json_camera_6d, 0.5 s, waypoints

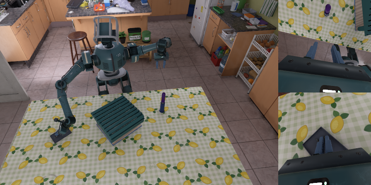R -675 337 1486, -70 57 42, -13 -69 71, 6. L 174 -213 1479, 2 72 69, -99 10 -7, 46. Base. Camera 1283, -2 -72 -70
{"right": {"position": [-0.675, 0.337, 1.486], "rotation": [-0.701, -0.445, -0.558, -0.132, -0.687, 0.715], "gripper": 0.006}, "left": {"position": [0.174, -0.213, 1.479], "rotation": [0.121, 0.687, -0.717, -0.993, 0.096, -0.075], "gripper": 0.046}, "base": [0.000, 0.000, 0.000]}

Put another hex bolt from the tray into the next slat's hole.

{"right": {"position": [-0.656, 0.305, 1.466], "rotation": [-0.688, -0.337, -0.643, -0.247, -0.725, 0.643], "gripper": 0.000}, "left": {"position": [0.174, -0.213, 1.479], "rotation": [0.121, 0.687, -0.717, -0.993, 0.096, -0.075], "gripper": 0.046}, "base": [0.000, 0.000, 0.000]}
